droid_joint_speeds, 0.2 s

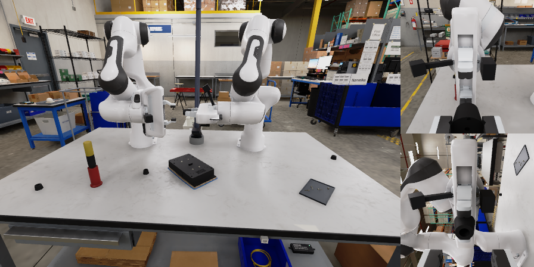R joints 35 -1 -20 144 102 81 -55, 470 -57 317, 0 100 -1, 0 -1 -100, 44. L joints 7 1 15 142 108 77 35, 468 8 321, 0 -100 0, -100 0 0, 27. Camera 1169 94 487, -94 -6 -34, -6 100 1

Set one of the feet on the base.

[0.05, 0.00, 0.06, -0.02, 0.09, -0.07, 0.00, 0.45, 0.00, 0.00, 0.00, 0.00, 0.00, 0.00, 0.00, 0.99]
